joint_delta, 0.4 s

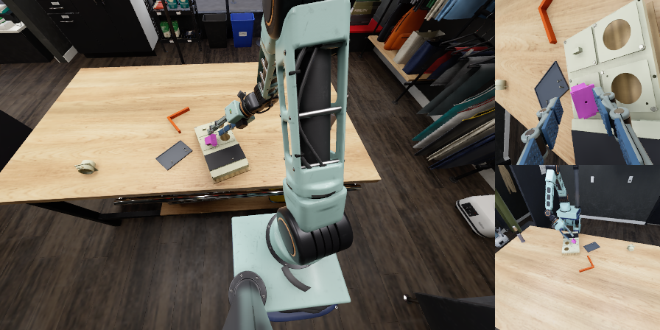R joints -12 32 -10 120 79 49 101, 485 217 879, 14 69 -72, 35 -71 -61, 48. Torso joints 308. Base. Camera -14 129 1427, 50 -5 -87, -9 -100 0

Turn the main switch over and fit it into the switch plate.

R595588518501584638317500 B500500500
